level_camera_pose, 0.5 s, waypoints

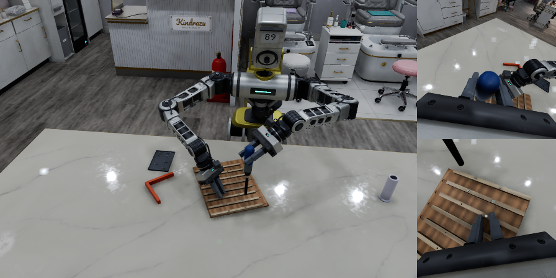R 53 905 935, 46 82 -35, -62 1 -79, 14. L 132 681 882, -79 53 -30, -36 0 93, 34. Base. Camera 940, 0 57 82, 100 0 0
R513726484546582465438501421014 L533670470421553470464500593034 B500500500

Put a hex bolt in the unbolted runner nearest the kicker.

R513723484546582465438501421014 L533670470421553470464500593000
